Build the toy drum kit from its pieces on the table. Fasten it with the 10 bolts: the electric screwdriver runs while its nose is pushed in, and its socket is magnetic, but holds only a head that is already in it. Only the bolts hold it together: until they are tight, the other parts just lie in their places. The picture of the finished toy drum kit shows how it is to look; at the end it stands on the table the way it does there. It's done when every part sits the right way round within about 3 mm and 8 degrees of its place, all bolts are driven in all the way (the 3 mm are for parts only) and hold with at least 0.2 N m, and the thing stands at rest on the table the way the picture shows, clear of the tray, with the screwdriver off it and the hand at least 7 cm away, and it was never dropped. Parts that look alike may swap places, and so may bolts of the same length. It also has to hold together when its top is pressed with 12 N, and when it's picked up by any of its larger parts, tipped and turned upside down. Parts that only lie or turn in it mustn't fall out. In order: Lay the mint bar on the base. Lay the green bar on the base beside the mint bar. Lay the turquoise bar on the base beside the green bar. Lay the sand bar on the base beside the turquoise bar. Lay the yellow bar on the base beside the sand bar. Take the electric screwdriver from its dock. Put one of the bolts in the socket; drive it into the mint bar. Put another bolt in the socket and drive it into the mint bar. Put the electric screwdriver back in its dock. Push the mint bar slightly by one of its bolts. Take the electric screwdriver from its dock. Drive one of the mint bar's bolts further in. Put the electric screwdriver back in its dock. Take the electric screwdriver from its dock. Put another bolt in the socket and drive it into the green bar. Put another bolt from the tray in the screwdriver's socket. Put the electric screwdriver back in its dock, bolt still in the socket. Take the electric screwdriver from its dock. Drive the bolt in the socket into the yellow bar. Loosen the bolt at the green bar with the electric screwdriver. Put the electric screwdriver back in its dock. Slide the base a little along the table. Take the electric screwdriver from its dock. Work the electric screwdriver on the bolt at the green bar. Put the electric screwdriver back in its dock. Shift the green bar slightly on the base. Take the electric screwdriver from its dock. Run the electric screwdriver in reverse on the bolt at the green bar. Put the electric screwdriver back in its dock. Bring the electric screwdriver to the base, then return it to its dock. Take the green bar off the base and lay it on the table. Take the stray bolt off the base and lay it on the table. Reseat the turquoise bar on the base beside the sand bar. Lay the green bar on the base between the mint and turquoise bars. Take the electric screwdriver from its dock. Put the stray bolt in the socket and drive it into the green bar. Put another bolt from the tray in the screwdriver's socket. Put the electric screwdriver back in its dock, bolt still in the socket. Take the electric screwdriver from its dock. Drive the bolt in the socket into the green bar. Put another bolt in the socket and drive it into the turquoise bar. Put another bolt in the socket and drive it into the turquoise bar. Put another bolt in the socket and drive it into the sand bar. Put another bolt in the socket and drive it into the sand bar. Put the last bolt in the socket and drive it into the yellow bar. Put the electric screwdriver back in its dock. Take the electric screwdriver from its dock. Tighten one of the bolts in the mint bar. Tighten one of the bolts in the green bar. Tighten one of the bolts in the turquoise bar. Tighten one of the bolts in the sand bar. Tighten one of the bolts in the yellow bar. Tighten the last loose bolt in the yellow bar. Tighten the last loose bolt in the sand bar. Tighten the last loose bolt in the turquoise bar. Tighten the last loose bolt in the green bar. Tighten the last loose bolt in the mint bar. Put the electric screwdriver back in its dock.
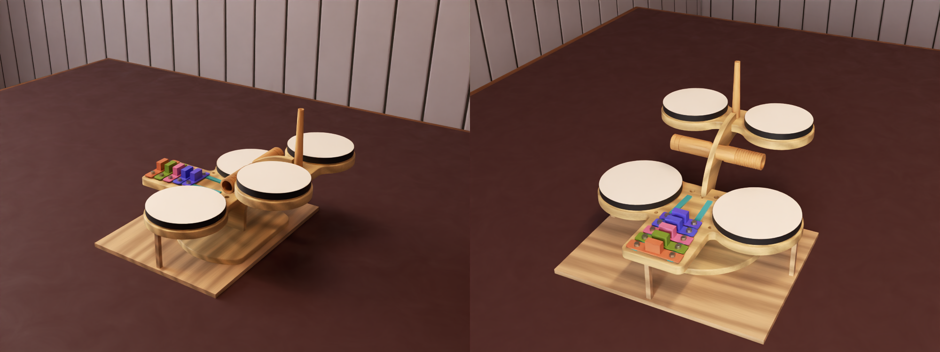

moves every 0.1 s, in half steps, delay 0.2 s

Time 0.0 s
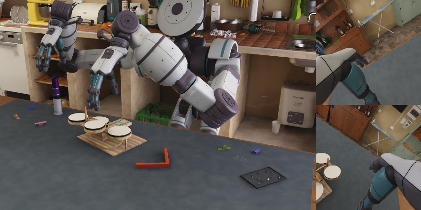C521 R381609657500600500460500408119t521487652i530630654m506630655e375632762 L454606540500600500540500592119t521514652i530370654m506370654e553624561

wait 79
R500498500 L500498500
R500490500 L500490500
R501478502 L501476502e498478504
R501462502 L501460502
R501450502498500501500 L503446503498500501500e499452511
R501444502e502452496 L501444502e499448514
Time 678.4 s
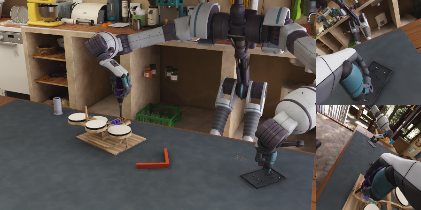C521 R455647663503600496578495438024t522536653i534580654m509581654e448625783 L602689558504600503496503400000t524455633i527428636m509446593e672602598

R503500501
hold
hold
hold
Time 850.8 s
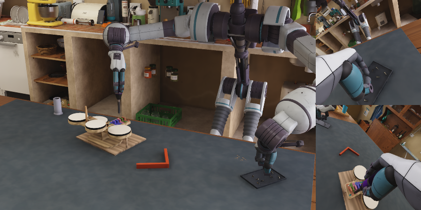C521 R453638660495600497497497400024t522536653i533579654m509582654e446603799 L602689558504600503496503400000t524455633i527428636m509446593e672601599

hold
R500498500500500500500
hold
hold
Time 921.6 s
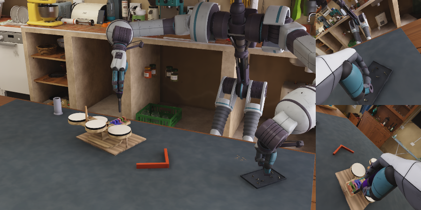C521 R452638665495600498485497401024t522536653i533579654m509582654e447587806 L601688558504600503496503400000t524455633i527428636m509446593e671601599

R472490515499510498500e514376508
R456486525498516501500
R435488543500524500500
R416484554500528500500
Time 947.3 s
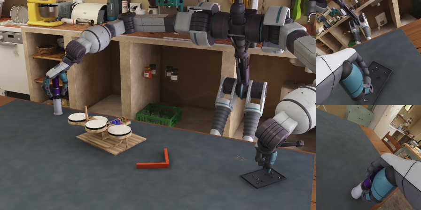C521 R363665717498600498406498466030t522534652i533584654m509585653e454589821 L602689558504600503496503400000t524455633i527428635m509446593e672601599

R500500500t501511498i500496500
Rt501514496i500495499m500494498
Rt502520494i499492498m499491497
Rt502521493i499491497
Rt502522493i499491498m500490497
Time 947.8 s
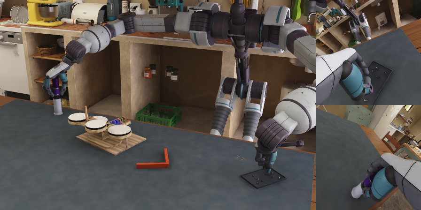C521 R364665717498600498406498466026t522536652i533582653m509583653e454589821 L602689558504600503496503400000t524455633i527428635m509446593e672601599

Rt502525492i499488497m500487496
hold
Rt502524492m499488496
Rt501522494i499490498m500489497
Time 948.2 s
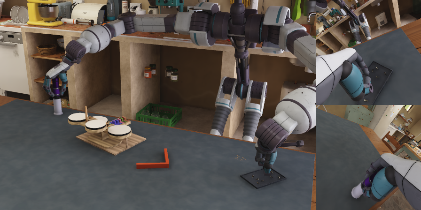C521 R363665717498600498406498466025t522536652i533581653m509582653e454589821 L602689558504600503496503400000t524455633i527428635m509446593e672601599

Rt501520494i499491498m500490497
Rt501518495i499492498m500491497
Rt501516496i499494499m500492498
Rt501514497i499495499m500493498
Rt501515496i499494499
Rt502524492i498489497m499488496
Rt502526491i498488496m499487495
Rt502528491i498486496m499485495
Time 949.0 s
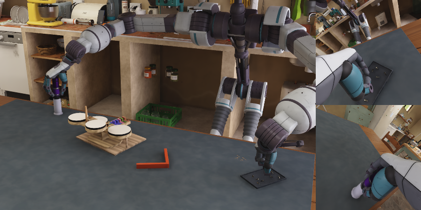C521 R363665717498600498406498466026t522535653i534581654m509582654e454589821 L602689558504600503496503400000t524455633i527428635m509446593e672601599

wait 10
R500500500
R500496500
R502488499
R502478499
R502466499
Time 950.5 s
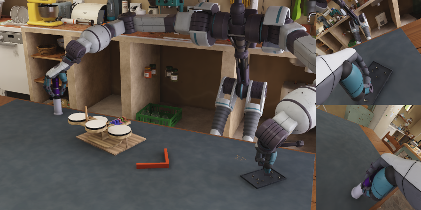C521 R363665717498600498406498466025t522536653i533580654m509582654e454589821 L602689558504600503496503400000t524455633i527428635m509446593e672601599

R500458500
R497450499e503508505
R497446499t502527491i498487496
R499438498
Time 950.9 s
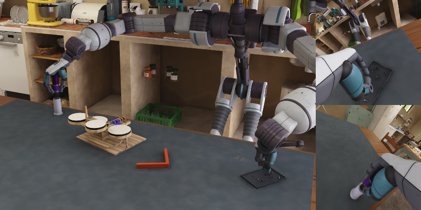C521 R363658717498600498406498466025t522536653i533580654m508582654e454589822 L602688558504600503496503400000t524455633i527428635m509446593e672602599

R503430498
R510434496500498500500
R517438489500496500500
R532448475500490500500
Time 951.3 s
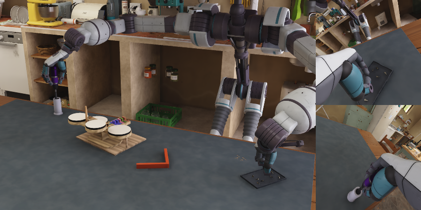C521 R364646717498600498406497466025t522536653i533580654m508581654e455589823 L602688558504600503496503400000t524455633i527428635m509446593e672602598

R549458462502484499500e499504498
R569466448502480499500 Le498496501
R581472438502476499500e496500493
R587474432501474497500 Le497494502
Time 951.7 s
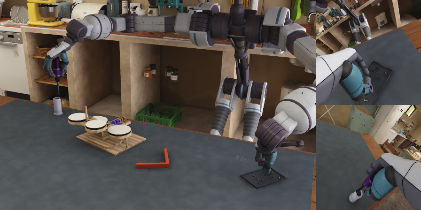C521 R371636711498600498409498458025t522536653i533580654m508582654e455589823 L602689558504600503496503400000t524455633i527428635m509446593e672602598

R588484433501472497500e492498486
R585478433499472498500 Le498492501
R585488443501476497500e489498483
R583478441501476497500 Le498494501
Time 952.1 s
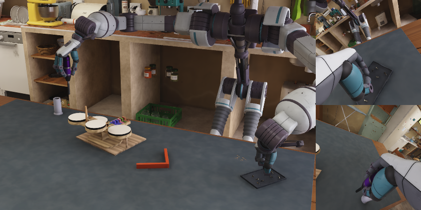C521 R390631697499600498419498442025t522536653i533580654m508581654e453588820 L601688558504600502496503400000t524455633i527428635m509446593e672602599

R587484443503474498500e488492477
R588478436501472497500
R589490438501472497500
R587484432499474498500
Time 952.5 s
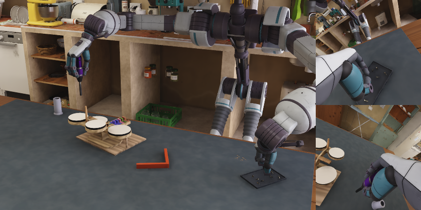C521 R407628685500600499431499428025t522536653i533580654m508581654e451585815 L601688558503600502496502400000t524455633i527428635m509446593e672602598

R585484433502474499500
R585486433502474499500e479468452
R585490436501472497500
R585494436501472497500
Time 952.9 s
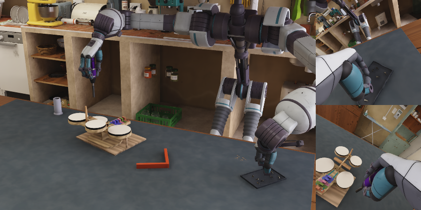C521 R425625671500600501446501416025t522536653i533580654m508581654e446580806 L602688558504600503496503400000t524455633i527428635m509446593e672602599

R586500437501474497500e481468443
R586498435500474500500 Le502500499
R583498432500474500500e484462432
R580504436502474499500 Le504508500
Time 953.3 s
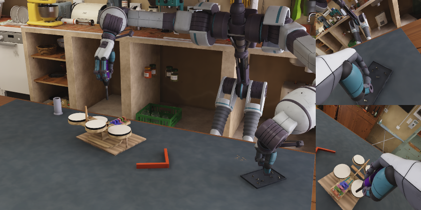C521 R444625657501600502463502407025t522536653i533580654m508581654e443574794 L602688558504600503496503400000t524455633i527428635m509446593e671600599

R579492437499474498500e491456433
R572508453502478499500
R559490459497484499500t501526491
R542502476501488497500
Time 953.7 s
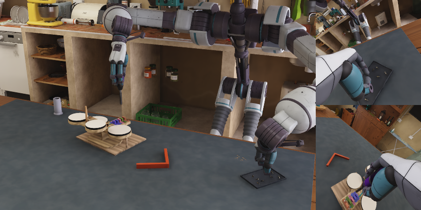C521 R460626644501600503481503402025t522536653i533580654m508581654e440567780 L602689558504600503496503400000t524455633i527428635m509446593e672601599

R521502485
R508498490500496500500
Rm500486494
hold
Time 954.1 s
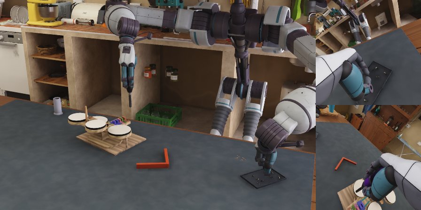C521 R468626639501600503489503401025t522536653i533580654m508581654e440565774 L602689558504600503496503400000t524455633i527428635m509446593e671601599

hold
hold
hold
hold
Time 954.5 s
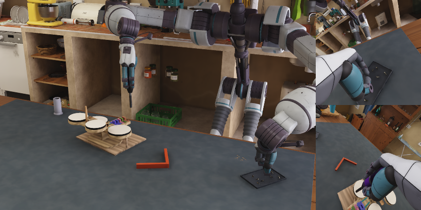C521 R468626639501600503489503401025t522536653i533580654m509581654e440565774 L602689558504600503496503400000t524455633i527428635m509446593e671601599

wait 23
Rm500485494
hold
hold
hold
hold
Rt501526492
hold
hold
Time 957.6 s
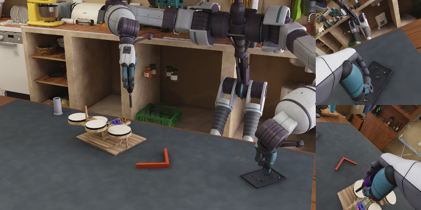C521 R468626639501600503489503401025t522536653i533580654m509581654e440565774 L602689558504600503496503400000t524455633i527428635m509446593e671601599

Ri498488497m499486494
Rt501526492
Rt501525492i498489497
Rt501524492
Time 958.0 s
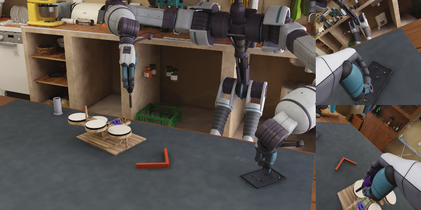C521 R468626639501600503489503401025t522536653i533580654m509581654e440565774 L602689558504600503496503400000t524455633i527428635m509446593e671601599

Rt501523493m500487495
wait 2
Ri499490497
hold
Rt501522493
hold
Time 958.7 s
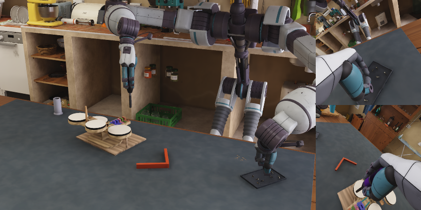C521 R468626639501600503489503401025t522535653i534580654m509581654e440565774 L602689558504600503496503400000t524455633i527428635m509446593e671601599

hold
hold
hold
Rt501523493
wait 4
Ri498490497
Rt502522493
hold
hold
Rt501523493
hold
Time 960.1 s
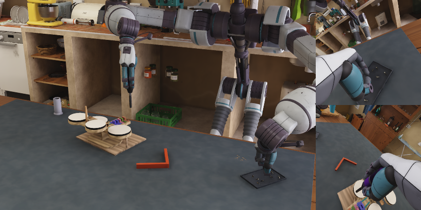C521 R468626639501600503489503401025t523535653i534580654m509581654e440565774 L602689558504600503496503400000t524455633i527428635m509446593e671601599

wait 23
L504502500
L511506498
L522514498500502500500
L529518498500504500500
L528520499
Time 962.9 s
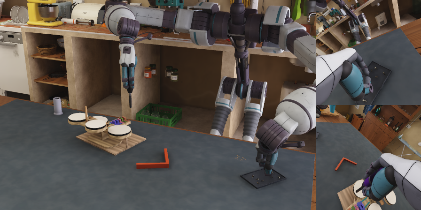C521 R468626639501600503489503401025t523535653i534580654m509581654e440565774 L605691558504600503495503400000t524455633i527428635m509446593e673602599

L522518501
L512516500500502500500
L506514499
L502510499
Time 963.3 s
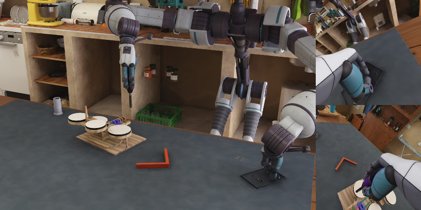C521 R468626639501600503489503401025t523535653i534580654m509581654e440565774 L609694557504600503494503400000t524455633i527428635m509446593e675603600

L500508500
hold
hold
hold
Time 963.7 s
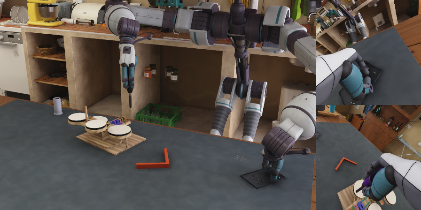C521 R468626639501600503489503401025t523535653i534580654m509581654e440565774 L609695557504600503494503400000t524455633i527429635m509446593e674604600

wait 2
Li500499501
hold
Lt500499501i500501501
Lt500495500i500504500
Li500505500
Lt500495500i501505500
Lt500501500i500500501
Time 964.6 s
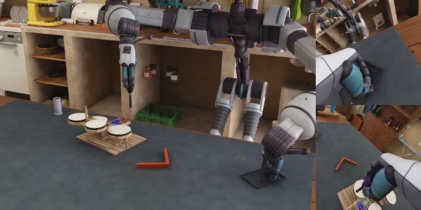C521 R468626639501600503489503401025t523535653i534580654m509581654e440565774 L609695557504600503494503400000t524451633i528433635m509446593e674604600

Lt500499499i500501499m500500498
Lm500500497
Rm499487494 Li500501500m500500496
Lm500500497
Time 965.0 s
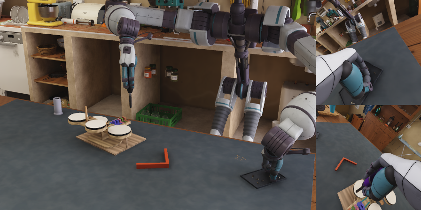C521 R468626639501600503489503401025t523535653i534580654m509581654e440565774 L609696557504600503494503400000t524450632i528434634m509446590e674604600

Lm500500497
Ri498489497
Rm500487494
Rt501524492i498489496
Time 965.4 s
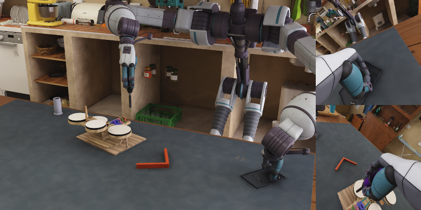C521 R468626639501600503489503401025t523535653i533580654m508581654e440565774 L609695557504600503494503400000t524450633i528434635m509446587e674604600

hold
hold
Rt501526491i498488496m500486494
Rt501528491i498487496m500485494 Lt500499500
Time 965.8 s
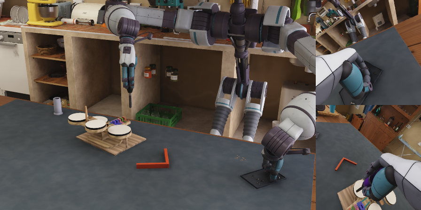C521 R468626639501600503489503401025t523535653i533580654m509581654e440565774 L609695557504600503494503400000t524450633i528434635m509446587e674604600

L500500500t500498500i500501500m500500499
L500498500m500500498
Rt501527491 L502494499
Rm499486494 L502490499i500502499
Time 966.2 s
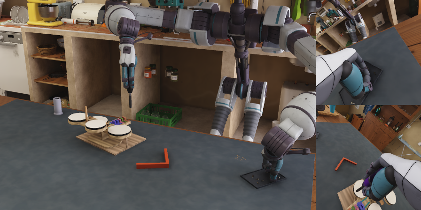C521 R468626639501600503489503401025t523535653i533580654m509581654e440565774 L609695557504600503494503400000t524450633i528434635m509446586e674604600

Ri498488496 L503488501
Rt501526491 L501490502m500499499
L500494500
hold
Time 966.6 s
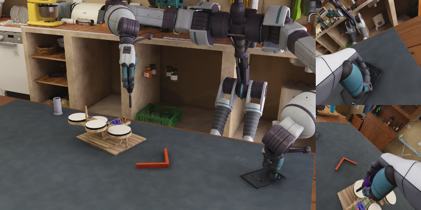C521 R468626639501600503489503401025t523535653i533580654m509581654e440565774 L609693557504600502494503400000t524450633i528434635m509446585e675603600

hold
Rt501527491
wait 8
L500498500500498500500
L498498501500496500500
L501498502498494501500
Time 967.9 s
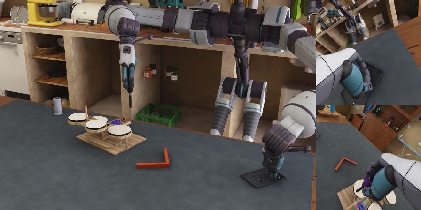C521 R468626639501600503489503401025t523535653i533580654m509581654e440565774 L609693557504600503494503400000t524450633i528434635m509445584e675603600

L501498502498492501500
Rt501526491 L502496499499488503500
L498494501499486503500e514492500
Re501496502 L498492501499484503500
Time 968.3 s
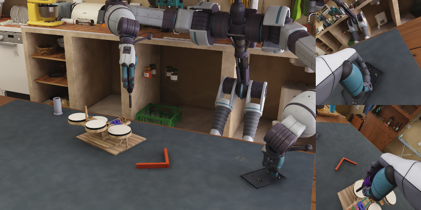C521 R468626639501600503489503401025t523535653i533580654m509581654e440565774 L609692557503600502500502400000t524450633i528434635m509445584e677603600

Rt501527491 L494488501499482506500
L490486504498478508500
L485482507497476511500
L482482509497476514500e535492511
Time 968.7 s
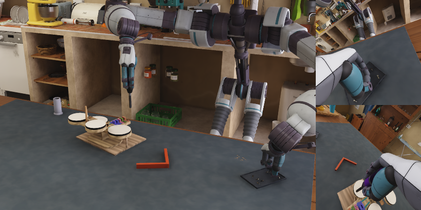C521 R468626639501600503489503401025t523535653i533580654m509581654e440565774 L607690558500600501514501401000t524450633i528434635m509445584e682602601

L476480510495476515500
L470476509494474518500
L469480515495474519500
L462472514493474523500
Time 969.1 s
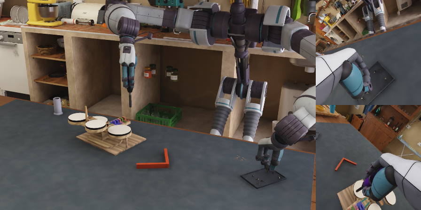C521 R468626639501600503489503401025t523535653i533580654m509581654e440563774 L601686560489599496533500406000t524450633i528434635m509445584e690601603

L456470516493476526500
Rt500526491 L452468518491476527500e549498519
L449468520490478530500
L447466521487480529500
